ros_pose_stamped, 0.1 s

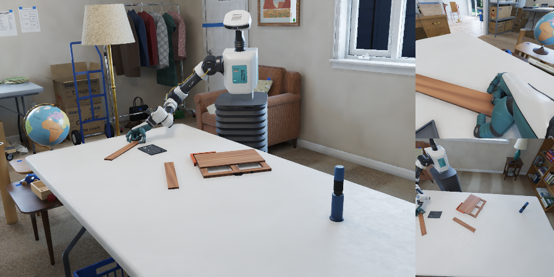R 420 -573 0, 58 -11 -81, -17 -99 0, 30, tips 16 16 107, 16 78 107, 6 43 74, -10 40 66, -21 39 59. Base. Camera 2541 210 692, -94 -16 -29, -16 99 -4
pose: {position: {x: 0.4204, y: -0.5735, z: 0.0004}, orientation: {x: 0.947, y: -0.081, z: 0.309, w: 0.029}}
gripper: {position: 0.0300}
thumb: {thumb_x: 0.0156, thumb_y: 0.0158, thumb_z: 0.1071}
index: {index_x: 0.0160, index_y: 0.0781, index_z: 0.1071}
middle: {middle_x: 0.0063, middle_y: 0.0434, middle_z: 0.0741}
ring: {ring_x: -0.0096, ring_y: 0.0405, ring_z: 0.0661}
little: {little_x: -0.0214, little_y: 0.0389, little_z: 0.0591}
base: {forward: 0.0000, left: 0.0000, turn_left: 0.000}

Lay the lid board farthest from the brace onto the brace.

pose: {position: {x: 0.4197, y: -0.5734, z: 0.0026}, orientation: {x: 0.947, y: -0.081, z: 0.309, w: 0.029}}
gripper: {position: 0.0306}
thumb: {thumb_x: 0.0155, thumb_y: 0.0156, thumb_z: 0.1070}
index: {index_x: 0.0159, index_y: 0.0774, index_z: 0.1072}
middle: {middle_x: 0.0063, middle_y: 0.0432, middle_z: 0.0740}
ring: {ring_x: -0.0096, ring_y: 0.0405, ring_z: 0.0662}
little: {little_x: -0.0213, little_y: 0.0389, little_z: 0.0584}
base: {forward: 0.0000, left: -0.0001, turn_left: 0.000}
